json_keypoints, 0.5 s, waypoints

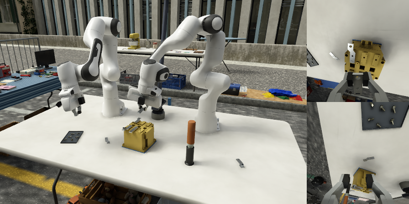R 512 -295 199, 6 23 -97, -96 -26 -12, 30. L 336 29 208, -5 -18 -98, -1 98 -18, 17. Camera 1435 523 689, -87 -34 -35, -36 93 0
{"right": {"points": [505.3, -323.0, 315.2, 536.2, -288.2, 201.8, 488.0, -301.4, 195.8]}, "left": {"points": [342.8, 51.0, 325.6, 336.1, 47.3, 204.4, 336.5, 10.7, 211.3]}}

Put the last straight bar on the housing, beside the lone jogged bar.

{"right": {"points": [483.9, -327.7, 333.3, 507.8, -320.4, 213.2, 459.5, -334.7, 213.3]}, "left": {"points": [313.0, 39.7, 259.5, 314.2, 51.7, 139.3, 311.3, 24.4, 139.7]}}
